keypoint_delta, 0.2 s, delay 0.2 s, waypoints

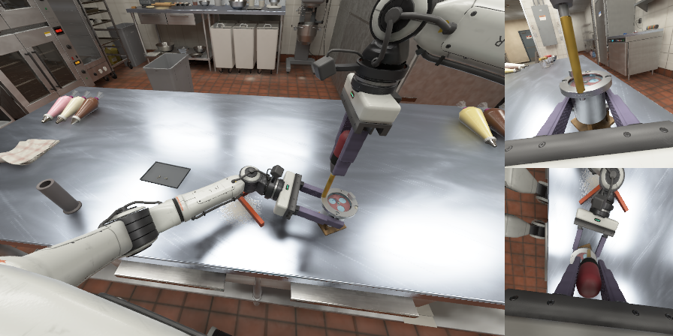R 189 291 307, 0 100 0, 14 0 99, 36. L 233 456 287, 94 17 -31, -31 0 -95, 66. Base. Head 18 45. Camera 513, 0 71 71, 100 0 0

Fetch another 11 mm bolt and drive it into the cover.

R501506500501500510499500491 L499500501503500509497500490 B500500501
